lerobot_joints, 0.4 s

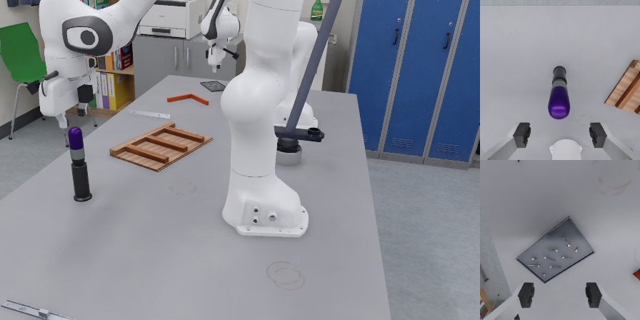R joints -45 17 0 136 0 27 -45, 415 -718 100, 0 0 -100, 1 100 0, 60. L joints 10 -8 -15 143 -3 44 -2, 513 394 232, -1 0 -100, 0 -100 0, 70. Camera -71 1325 632, 15 -89 -44, -98 -19 5
{"right_j1.pos": -44.9, "right_j2.pos": 16.9, "right_j3.pos": -0.2, "right_j4.pos": 136.3, "right_j5.pos": 0.3, "right_j6.pos": 27.0, "right_j7.pos": -44.8, "right_grip.pos": 76, "left_j1.pos": 10.4, "left_j2.pos": -7.6, "left_j3.pos": -14.8, "left_j4.pos": 143.3, "left_j5.pos": -2.9, "left_j6.pos": 44.4, "left_j7.pos": -2.3, "left_grip.pos": 87}

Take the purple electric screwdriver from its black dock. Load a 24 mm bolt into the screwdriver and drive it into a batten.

{"right_j1.pos": -41.8, "right_j2.pos": 16.9, "right_j3.pos": -3.2, "right_j4.pos": 137.1, "right_j5.pos": 2.4, "right_j6.pos": 26.1, "right_j7.pos": -29.5, "right_grip.pos": 12, "left_j1.pos": 10.3, "left_j2.pos": -5.4, "left_j3.pos": -15.0, "left_j4.pos": 144.5, "left_j5.pos": -2.2, "left_j6.pos": 41.1, "left_j7.pos": -3.0, "left_grip.pos": 73}
